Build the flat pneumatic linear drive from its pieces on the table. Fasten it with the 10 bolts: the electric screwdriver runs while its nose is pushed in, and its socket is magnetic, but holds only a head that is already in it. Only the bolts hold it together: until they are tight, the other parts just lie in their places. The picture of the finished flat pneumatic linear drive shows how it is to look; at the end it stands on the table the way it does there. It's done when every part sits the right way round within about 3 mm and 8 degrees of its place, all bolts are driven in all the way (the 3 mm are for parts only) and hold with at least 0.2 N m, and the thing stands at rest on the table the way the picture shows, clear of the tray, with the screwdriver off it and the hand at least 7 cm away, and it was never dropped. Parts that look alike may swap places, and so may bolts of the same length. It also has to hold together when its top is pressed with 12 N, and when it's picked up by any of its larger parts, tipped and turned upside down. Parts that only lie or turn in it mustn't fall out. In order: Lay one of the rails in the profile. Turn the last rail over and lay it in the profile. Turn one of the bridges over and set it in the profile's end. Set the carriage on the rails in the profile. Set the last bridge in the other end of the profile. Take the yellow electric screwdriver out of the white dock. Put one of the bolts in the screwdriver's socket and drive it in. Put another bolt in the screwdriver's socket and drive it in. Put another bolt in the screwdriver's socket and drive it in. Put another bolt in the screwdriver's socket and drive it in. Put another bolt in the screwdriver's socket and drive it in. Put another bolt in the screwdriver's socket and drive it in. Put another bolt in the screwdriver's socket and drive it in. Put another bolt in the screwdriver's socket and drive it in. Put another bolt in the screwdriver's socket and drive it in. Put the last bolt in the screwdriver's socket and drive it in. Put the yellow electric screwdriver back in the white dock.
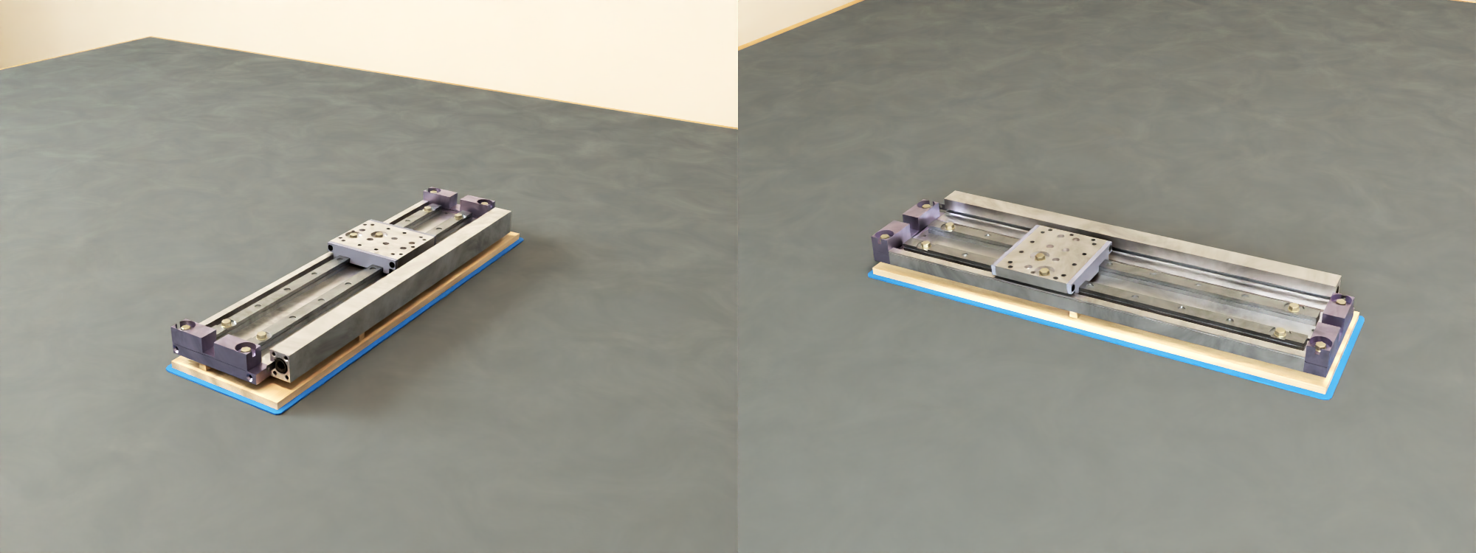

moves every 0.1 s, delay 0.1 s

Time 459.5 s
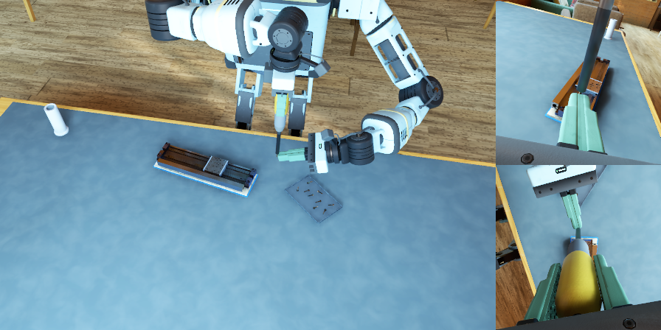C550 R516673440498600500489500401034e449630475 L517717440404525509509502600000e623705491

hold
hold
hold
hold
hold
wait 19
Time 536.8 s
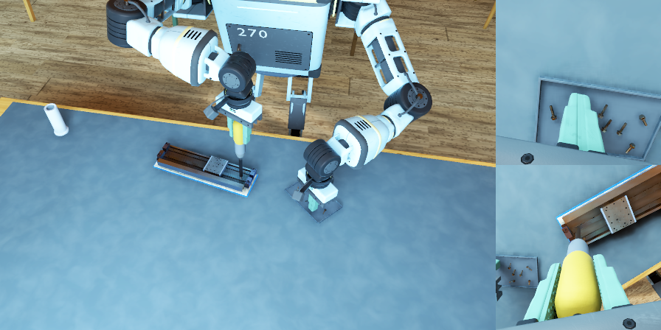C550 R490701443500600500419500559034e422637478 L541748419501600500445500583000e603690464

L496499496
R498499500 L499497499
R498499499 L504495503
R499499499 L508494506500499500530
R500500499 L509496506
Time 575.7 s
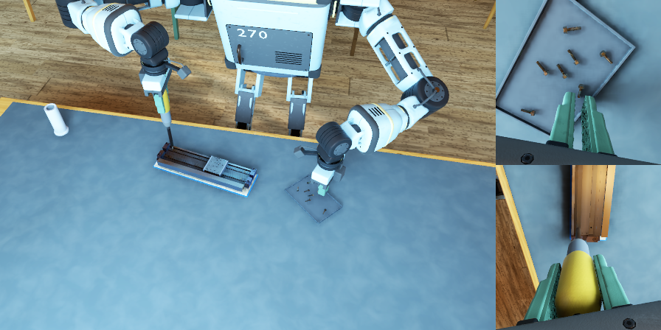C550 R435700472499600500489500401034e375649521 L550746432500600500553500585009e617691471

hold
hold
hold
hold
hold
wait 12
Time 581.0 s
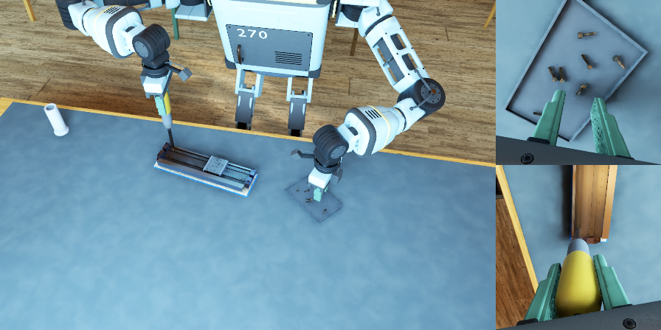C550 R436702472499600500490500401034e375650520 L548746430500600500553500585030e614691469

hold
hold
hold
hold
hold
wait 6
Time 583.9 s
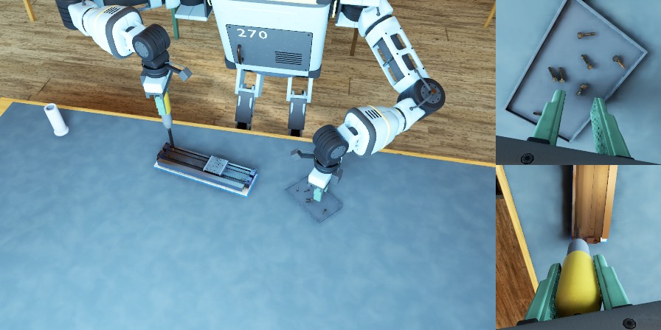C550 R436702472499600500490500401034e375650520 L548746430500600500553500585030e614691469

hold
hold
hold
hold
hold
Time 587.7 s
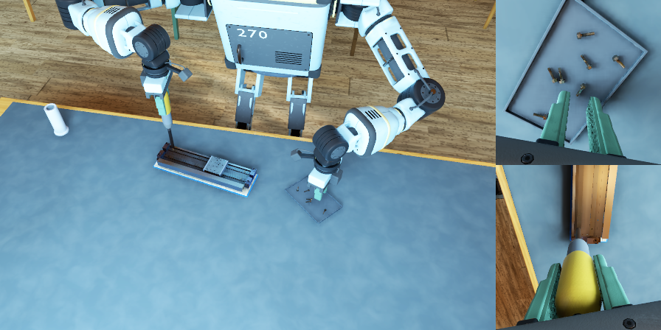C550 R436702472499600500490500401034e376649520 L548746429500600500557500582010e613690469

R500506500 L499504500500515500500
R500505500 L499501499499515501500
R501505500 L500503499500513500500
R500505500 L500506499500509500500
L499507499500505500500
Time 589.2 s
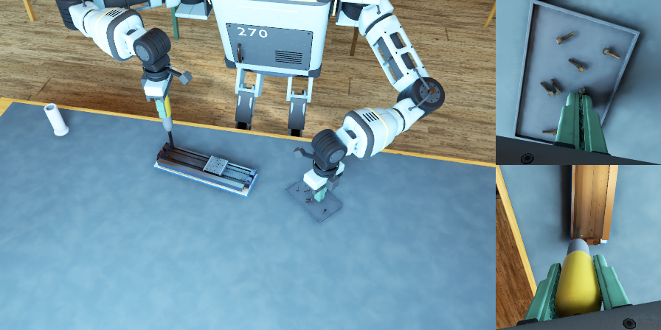C550 R436704472499600500490500401034e376651520 L547750429500600500577500563001e613690469

hold
hold
R500504501
hold
hold
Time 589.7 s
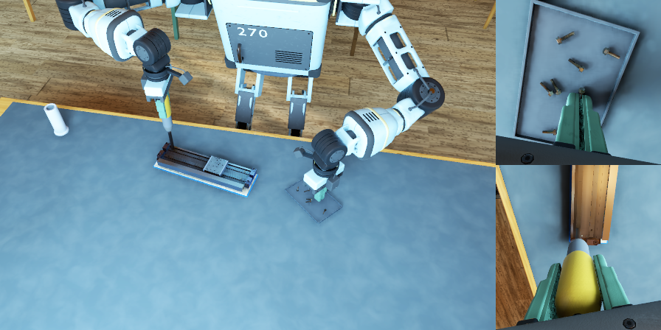C550 R436704472499600500490500401034e376651520 L547750429500600500577500563001e613690469

hold
R500504501
hold
hold
R500504501
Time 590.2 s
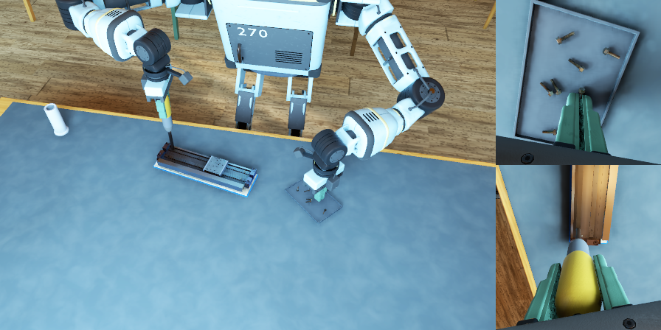C550 R435705472499600500490500401034e375651520 L547750429500600500577500563001e613690469

hold
hold
R500504500
hold
hold
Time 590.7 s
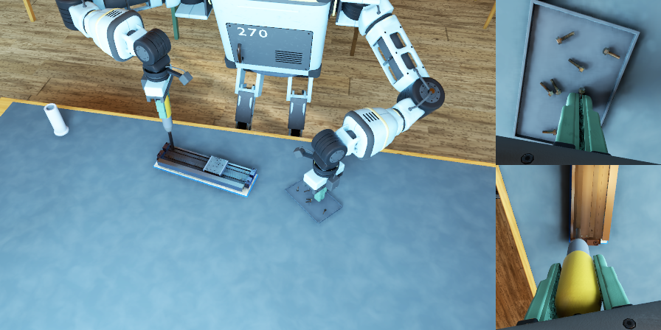C550 R435705472499600500490500401034e375651520 L547750429500600500577500563001e613690469

hold
hold
R500504501
R499504500
hold
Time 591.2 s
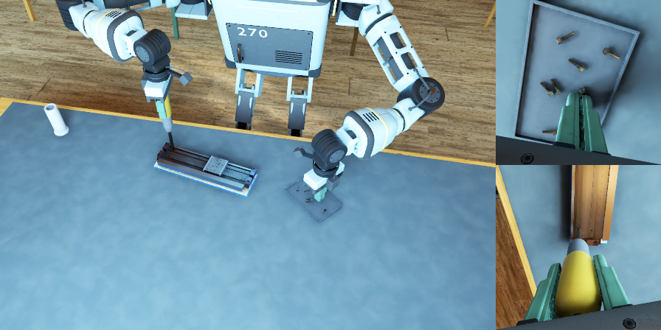C550 R435705472499600500490500401034e375651520 L547750429500600500577500563001e613690469

R500504500
hold
hold
hold
hold
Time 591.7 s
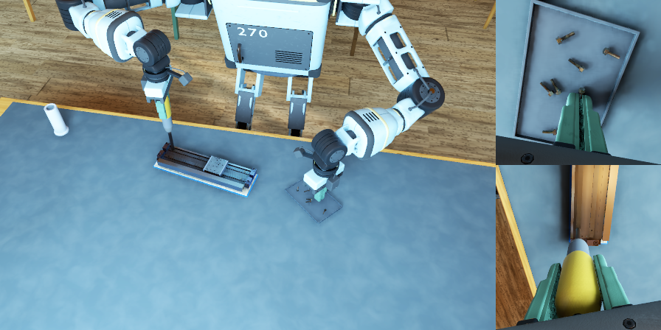C550 R435705472499600500490500401034e376651520 L547750429500600500577500564001e613690469

hold
hold
hold
hold
hold
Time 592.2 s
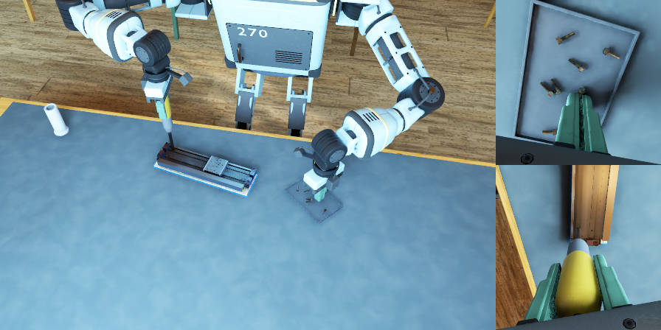C550 R435705472499600500491500400034e376651520 L547750429500600500577500564001e613690469

hold
hold
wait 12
R500500501 L499498500
R500497501 L499495501
R499491501 L498491501500498503500
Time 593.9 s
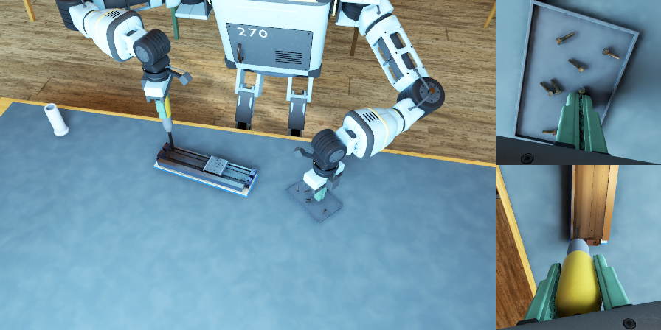C550 R435705472499600500490500401034e376651520 L547749429500600500577500564001e613690469

R499484500 L497488502501496507500
R500477500 L493486504503494512500
R503476499 L489486506504491517500
R511477496 L485487507506488522500
R521480492 L482489507508486525500
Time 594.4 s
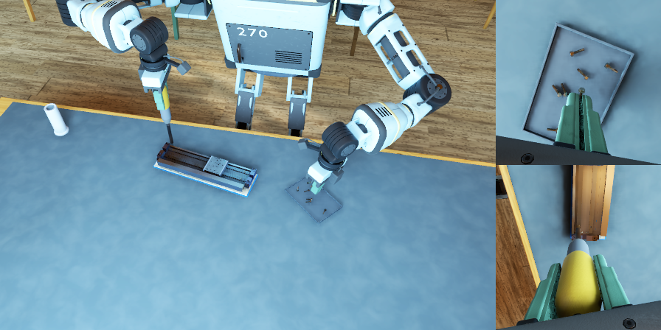C550 R436695472500600500490500401034e376648520 L543742431479598502568513572001e618689472

R533483487e518487468 L481489507509486527500
R541485483 L481488508511486528500
R544486479 L481487508513487528500
R545487477 L482487508514488528500
R546486477e537487462 L482486508515489528500
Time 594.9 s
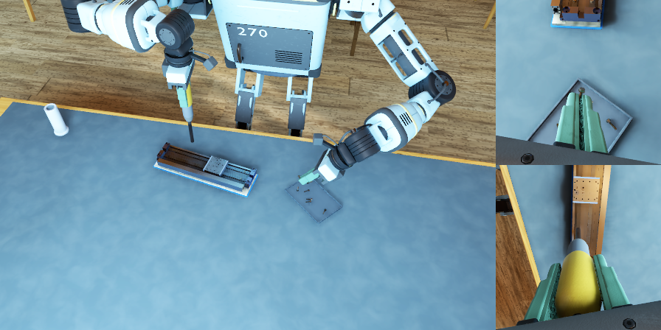C550 R456687464499600501490501401034e387642503 L533736435433574508537523590001e626694482

R548485478 L483485508516490527500
R548485480 L484485508516492526500
R547485480 L484485507516493525500
R546487481 L484487506514495522500
R546487481 L484489505511497517500
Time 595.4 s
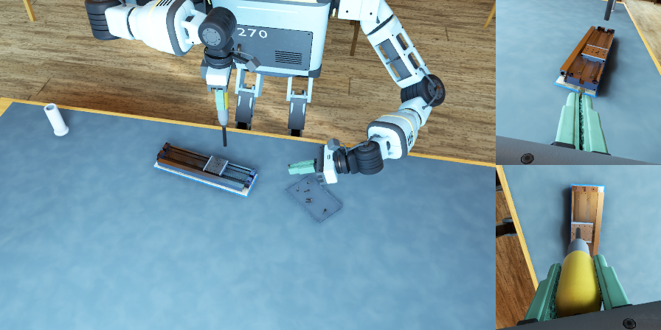C550 R481680453499600501490501401034e410636485 L524728439405531510513508599001e625704492

R545486482 L485492504508498511500
R545486482 L486495504505499506500
R543489484 L489498503
R540492485 L493499502500500501500
R533496488 L497499500
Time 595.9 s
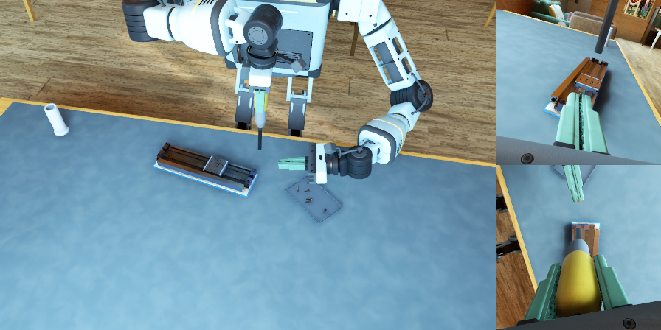C550 R506673444499600501490501401034e435632476 L517724440402515510510500599001e619711495

R526499490 L499500500
R517500493
R510500496
R505500498
hold
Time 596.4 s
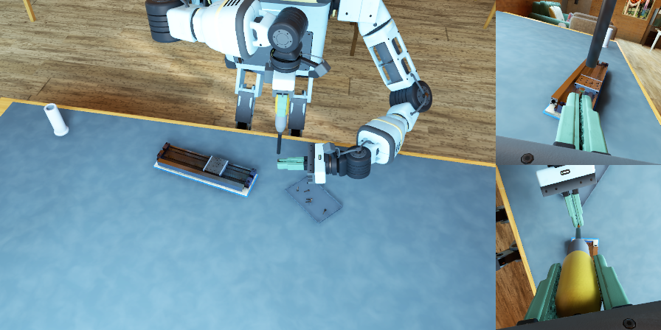C550 R517673440499600500490500401034e449631474 L516724440402515510510500600001e619711495

hold
hold
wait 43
L500496500
L500492500
L500488499
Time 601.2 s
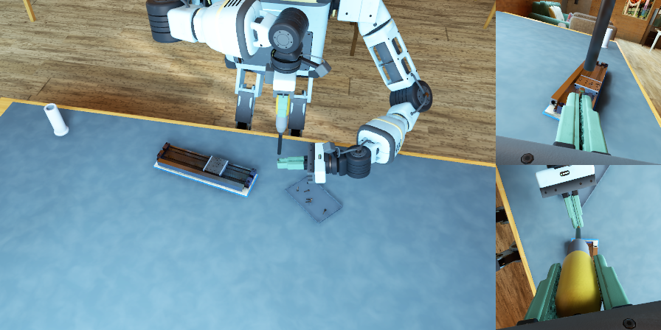C550 R517673440499600500490500401034e449631474 L516723440402515510510500600001e619711494

L500487499500500501500
L500489500
L500492500
L500495500
R500499500500502501500 L501497501
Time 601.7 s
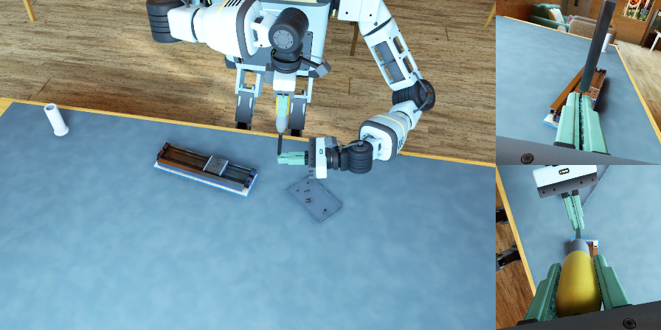C550 R517673440499600500490500401034e449631474 L516718440402515510510500600001e620709493

R500499500500510501500 L500498500
R499500500500519500500 L500498499
R499500500500524500500e498495501 L499499499
R499500501500525500500 L499500501
R501499501500526500500
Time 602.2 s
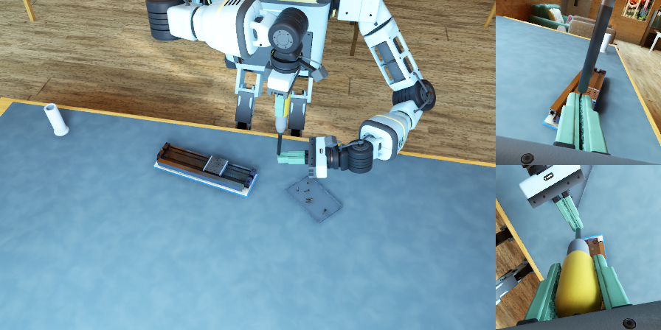C550 R516673440499600500457500409034e449630475 L516717440402514510510500599001e620710493

R501499501500526500500 L501499502
R500500500500525500500 L501500502
R499500500500525500500 L502500501
R499500500500525500500 L501500499
R499500500500525500500 L501500498
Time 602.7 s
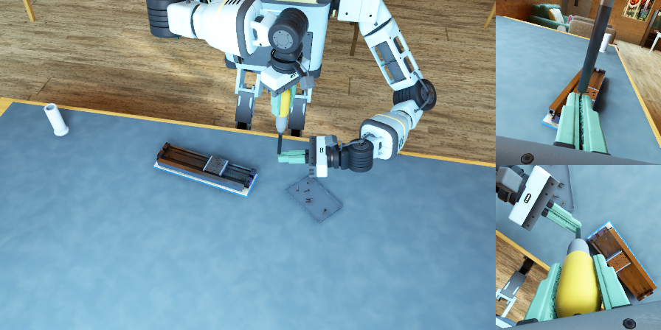C550 R517673440500600501421500439034e449628475 L517717440402514510510500600001e621709494

R499499500500525501500 L500500498
R500499500500526501500 L499500498
R500499500500526501500 L498500500
R500500500501525500500
R500499500501525499500 L499499502
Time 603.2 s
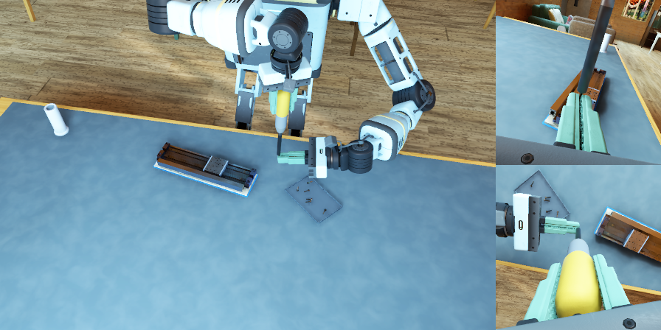C550 R516673440499600500402499478034e449627475 L516717440402514510510500599001e620710493

R500499500500525499500
R500499500500525499500
R501499500500525499500 L501500500
R501499500500525500500
R500499500500525500500
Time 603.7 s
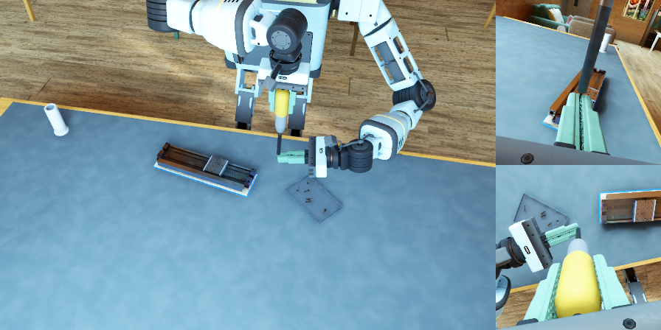C550 R516673440500600501403500525034e449626476 L516717440402514510510500600001e621710493

R500499500500526500500
R500499500500524500500
R500499500499516500500
hold
hold
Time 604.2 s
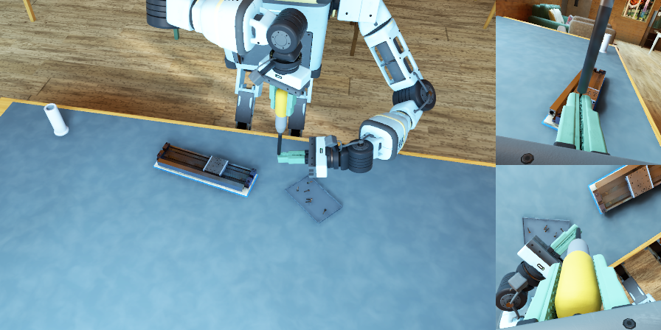C550 R517673440500600500419500559034e449624476 L516717440402514510510500600001e621710493

R500499500
hold
hold
hold
hold
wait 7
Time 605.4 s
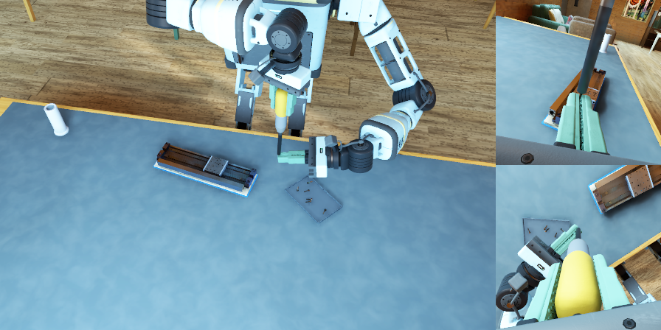C550 R517673440500600500419500559034e449624476 L516717440402514510510500600001e621710493

hold
hold
hold
hold
hold
hold
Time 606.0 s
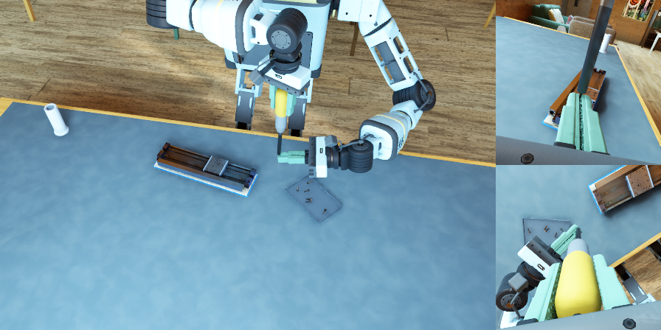C550 R517673440500600500419500559034e449624476 L516717440402514510510500600001e621710493

hold
hold
hold
hold
hold
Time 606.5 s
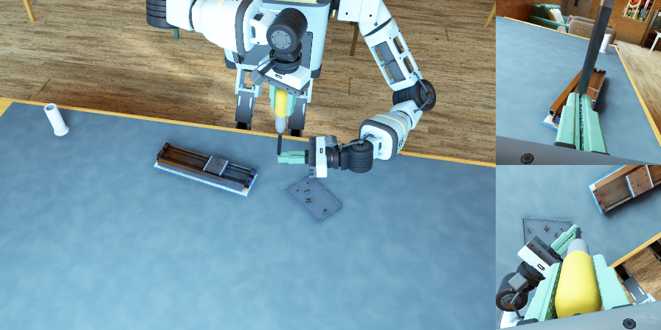C550 R517673440500600500419500559034e449624476 L516717440402514510510500600001e621710493

hold
hold
hold
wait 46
L500500500500500500515
L500500500500500500510
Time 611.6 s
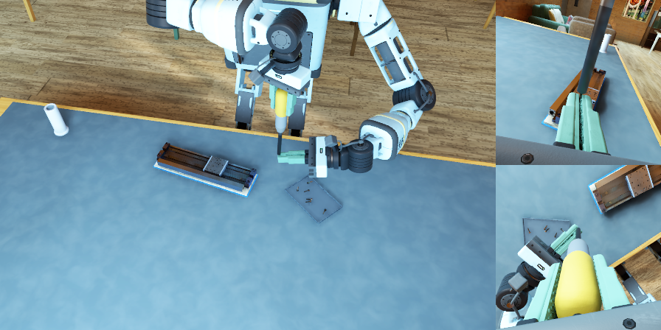C550 R517673440500600500419500559034e449624476 L516717440402514510510500600001e621710493

hold
hold
hold
L502500500
L505501500
L509503499501500497500
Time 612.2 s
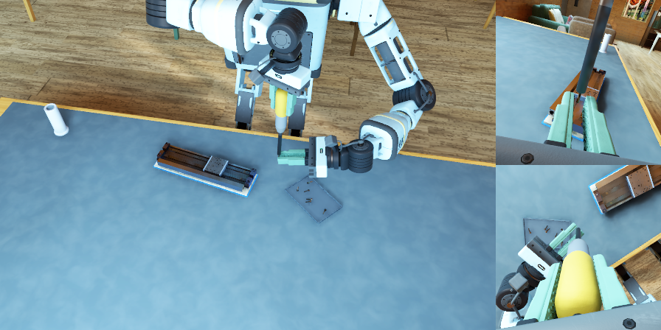C550 R517673440500600500419500559034e449624476 L517717440402514510510500600011e621710494

R499499500 L511505499502500493500
R495500501 L513507500503499488500
R489502504 L514511501504498483500
R480505507e478498503 L513515502505497478500
R472507509 L512517503506496474500
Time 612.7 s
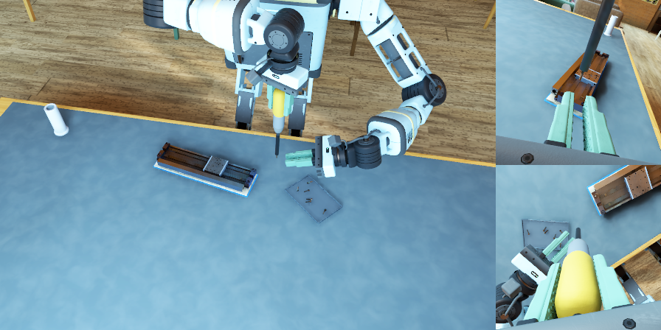C550 R514674441501600500419501559034e446624477 L523721440405530509508494599011e627703492

R464507512 L513518503506494472500
R459508514 L514517502505494471503
R456509514501500500500 L515517503505493471500
R454509513 L516517503504492471495
R453511514 L517517503504491472500
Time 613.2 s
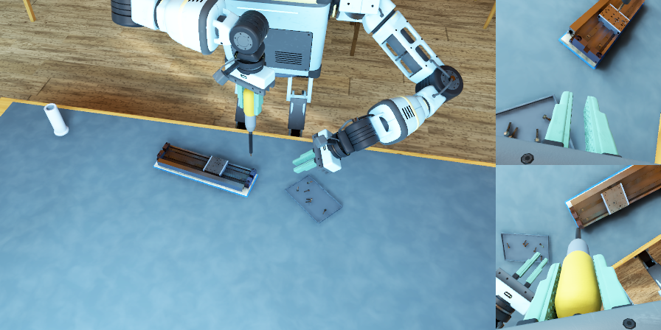C550 R492679447501600500419501559034e420626482 L531731442435576506488482598014e630690482

R452512515 L517516503503490472500
R453511515e459506524 L516515504501490472500
R454508514 L516514504500490472500
R455507515 L515514502500491475500
R456508515 L513514501500492479500
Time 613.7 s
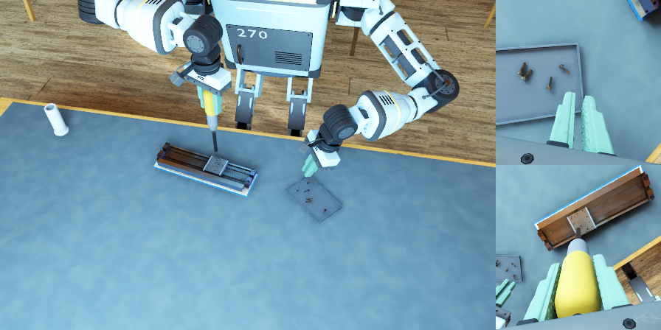C550 R467685454501600500419501559034e398630495 L540740444480598501463491593009e621689473

R457508515 L510513501499494485500
R457508515e470507533 L507511502499496490500
R457509515 L503509501500498495500
R458510514 L500507500
R464513511
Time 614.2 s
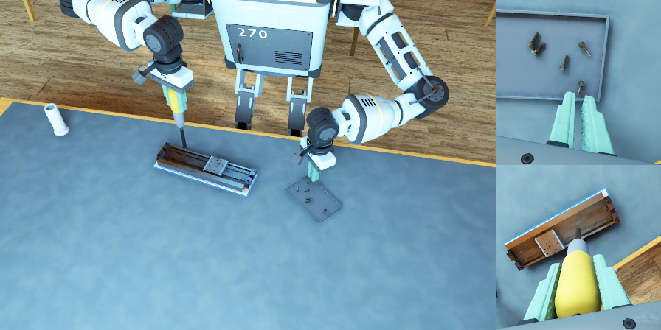C550 R443690462501600500419501559034e381636512 L544746444500600500455500589009e616690471

R473514508
R484514505
R492512503
R497509502
R499505501
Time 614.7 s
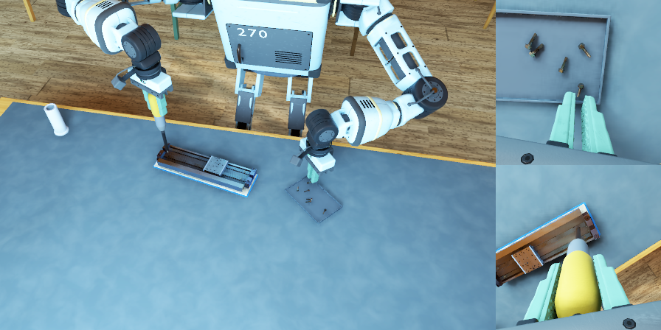C550 R432697465501600501419500559034e377640519 L543746444500600500455500589009e616690471

R500502501
hold
hold
hold
hold
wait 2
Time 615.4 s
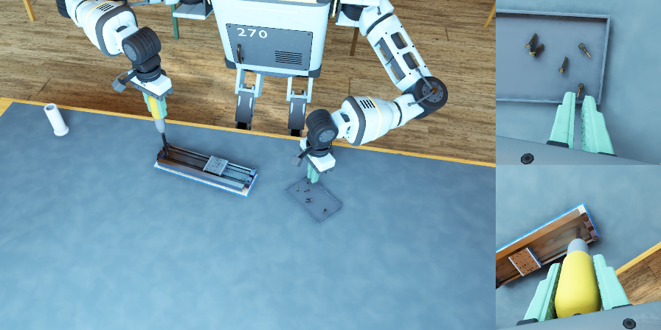C550 R432699465501600501419500559034e377641519 L543746444500600500455500589009e616690471

hold
hold
hold
hold
hold
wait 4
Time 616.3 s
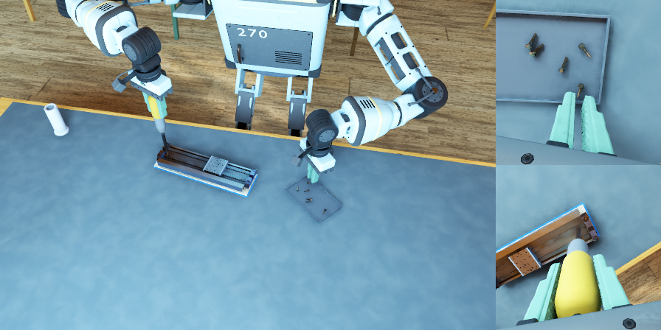C550 R432699465501600501419500559034e377641519 L543746444500600500455500589009e616690471

hold
hold
hold
hold
hold
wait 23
